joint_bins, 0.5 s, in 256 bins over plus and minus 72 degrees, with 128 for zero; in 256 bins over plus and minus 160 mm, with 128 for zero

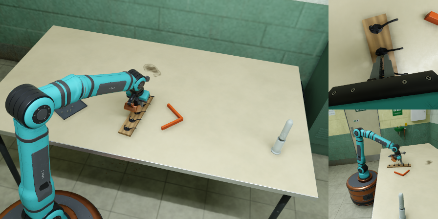R joints 1 5 112 7 46 159, 738 9 42, 29 8 -95, 28 -96 1, 7. Base. Camera -185 -755 1199, 59 39 -71, 60 -80 5

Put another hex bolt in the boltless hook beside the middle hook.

128 129 129 128 127 128 17 128 128 128
